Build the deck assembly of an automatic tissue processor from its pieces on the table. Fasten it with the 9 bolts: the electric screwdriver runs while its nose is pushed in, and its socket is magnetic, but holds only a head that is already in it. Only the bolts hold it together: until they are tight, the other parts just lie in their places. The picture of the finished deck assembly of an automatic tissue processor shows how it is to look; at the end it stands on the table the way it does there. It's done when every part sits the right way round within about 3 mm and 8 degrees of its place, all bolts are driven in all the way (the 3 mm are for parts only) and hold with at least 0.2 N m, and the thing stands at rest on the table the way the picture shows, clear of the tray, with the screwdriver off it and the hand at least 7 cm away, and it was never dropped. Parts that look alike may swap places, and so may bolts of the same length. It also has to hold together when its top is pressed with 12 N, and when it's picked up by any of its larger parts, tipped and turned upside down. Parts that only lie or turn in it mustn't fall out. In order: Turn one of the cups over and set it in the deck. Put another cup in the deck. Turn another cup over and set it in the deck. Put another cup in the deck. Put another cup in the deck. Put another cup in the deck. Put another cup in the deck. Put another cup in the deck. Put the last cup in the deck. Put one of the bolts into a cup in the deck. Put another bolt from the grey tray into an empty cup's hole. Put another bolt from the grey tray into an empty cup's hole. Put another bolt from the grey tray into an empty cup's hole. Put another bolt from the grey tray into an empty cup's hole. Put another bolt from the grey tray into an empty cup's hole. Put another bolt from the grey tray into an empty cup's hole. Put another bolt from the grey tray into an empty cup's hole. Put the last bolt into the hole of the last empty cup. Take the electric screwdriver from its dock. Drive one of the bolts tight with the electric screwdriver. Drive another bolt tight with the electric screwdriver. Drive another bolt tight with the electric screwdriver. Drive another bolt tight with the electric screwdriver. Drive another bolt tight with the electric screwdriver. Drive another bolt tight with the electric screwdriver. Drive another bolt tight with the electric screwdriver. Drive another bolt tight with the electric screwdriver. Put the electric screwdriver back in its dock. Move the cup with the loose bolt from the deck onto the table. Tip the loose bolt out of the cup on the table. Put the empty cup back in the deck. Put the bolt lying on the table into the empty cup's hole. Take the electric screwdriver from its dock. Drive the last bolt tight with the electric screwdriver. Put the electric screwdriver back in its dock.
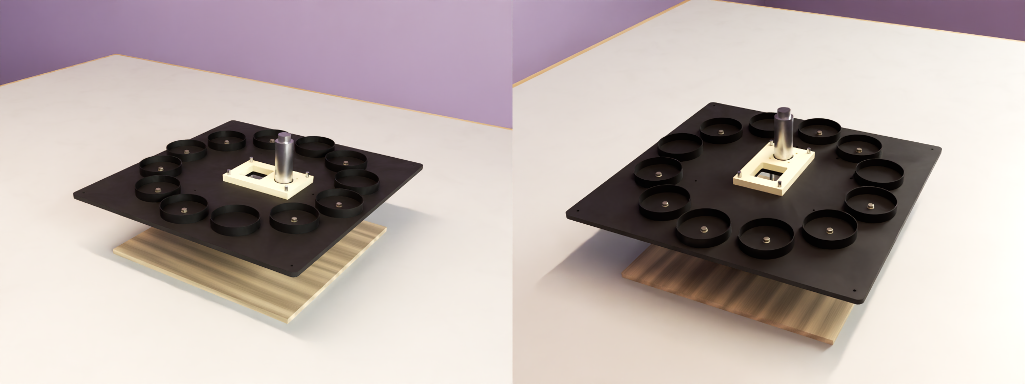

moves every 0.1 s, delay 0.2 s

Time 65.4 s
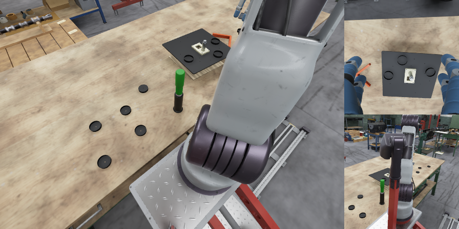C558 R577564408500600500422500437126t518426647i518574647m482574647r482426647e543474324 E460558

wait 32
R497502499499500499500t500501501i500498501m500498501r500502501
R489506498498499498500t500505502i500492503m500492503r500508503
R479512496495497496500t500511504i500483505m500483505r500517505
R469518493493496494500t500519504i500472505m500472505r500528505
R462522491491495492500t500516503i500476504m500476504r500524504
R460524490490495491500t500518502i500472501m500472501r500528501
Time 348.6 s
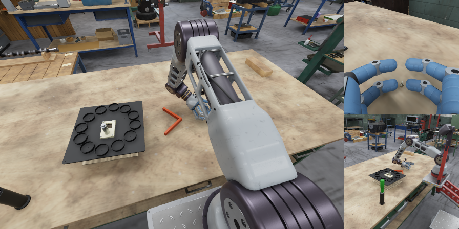C548 R551647379577539450446499416011t518486630i518514631m482514630r482486631e516543358 E484548

hold
hold
hold
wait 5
R500500501500502500500
R500499501500507500500
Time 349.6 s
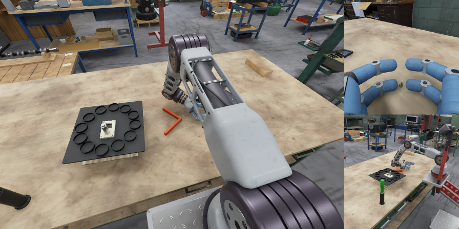C548 R550647380583526451449500414011t518486630i518514631m482514630r482486631e512552359 E484548

R500499502500511500500
R499499502500515500500
R499501502500515500500
R500501501500509500500
hold
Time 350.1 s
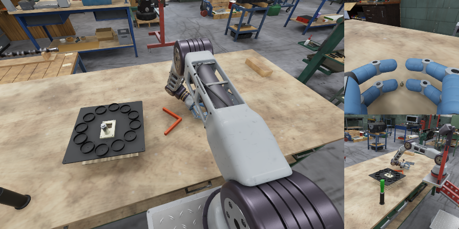C548 R550647380573526437434500425011t518486630i518514631m482514630r482486631e516556361 E484548

R500500500499501500500
R500500500
R500500500500500500500
hold
R500500500
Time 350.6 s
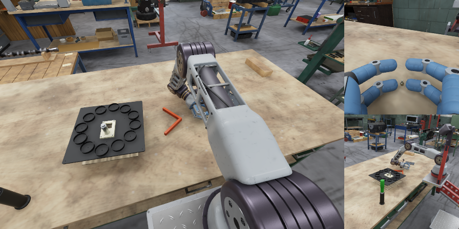C548 R550647380569526433430499428011t518486630i518514631m482514630r482486631e518559362 E484548

R501501499501501501500
R501502499501502501500
R501503500501502501500
hold
R500501500
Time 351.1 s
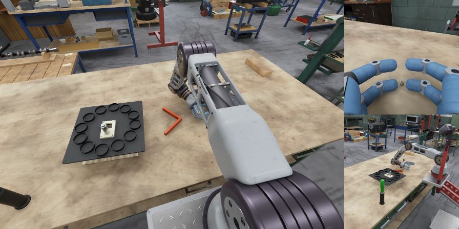C548 R550647380568527432429500429011t518486630i518514631m482514630r482486631e519558362 E484548

R500501500
R500502500
R500502500
R500500500
hold
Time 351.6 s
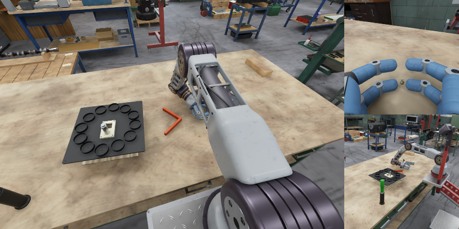C548 R550648380567528432429500430011t518486630i518514631m482514630r482486631e519559362 E484548

hold
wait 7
R500500500499500499500r500501499
R499500501498500498500
R499501501498500498500r500501500
hold
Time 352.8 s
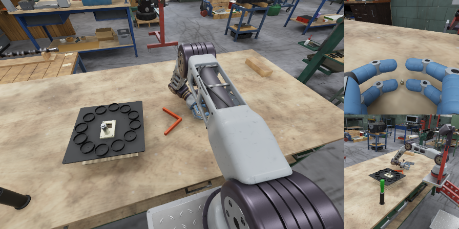C548 R550648380568527431429500430011t518486630i518514631m482514630r482486630e519559362 E484548

hold
Rr500499500
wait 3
Rr500500501
R500500500
Rt500504500i500496500m500496500r500503500
Rt500505500i500495500m500495500r500505500
Ri500495500m500495500r500505500
Rt500504500i500495500m500495500r500505500
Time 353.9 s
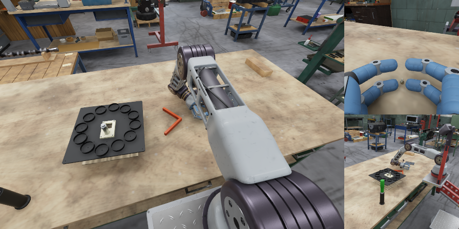C548 R550648380568525431429500430008t518488630i518512631m482513631r482487631e519561362 E484548

Ri500495500m500495500r500505500
Rt500503501i500495500m500495500r500505500
Rt500504501i500497500r500505500
Rt500501499i500497498m500496497r500504497
Rt500502497i500494495m500493495r500507495
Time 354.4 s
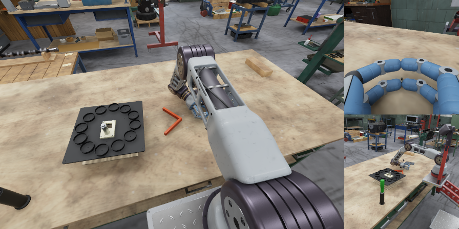C548 R550648380568525431429500430000t518493631i518506631m482508632r482492632e519561362 E484548

Rt500503495i500492493m500491493r500509493
Ri500492495m500491494
Rt500503498i500494497r500508495
Rt500502499i500495498m500493496r500507496
Ri500496498m500494496r500506496
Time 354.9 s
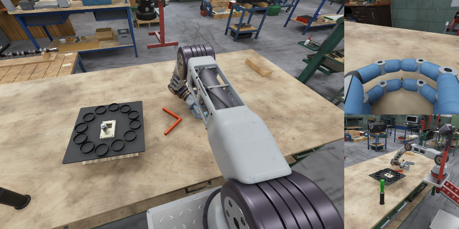C548 R550648380568525431429500430000t518493629i518505629m482508631r482492631e519561362 E484548

Rt500501499i500497498r500505496
Rm500495497r500505497
Ri500498498
Rt500501500i500498499r500504498
Rm500496498
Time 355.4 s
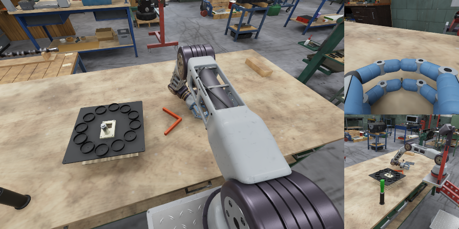C548 R550648380568525431429500430000t518492630i518505630m482508631r482492631e519561362 E484548

Ri500498499
hold
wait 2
Rt500499499i500501499m500499498r500501498
Rt500496500i500506500m500503499r500497499
Rt500494501i500508501m500506500r500495500
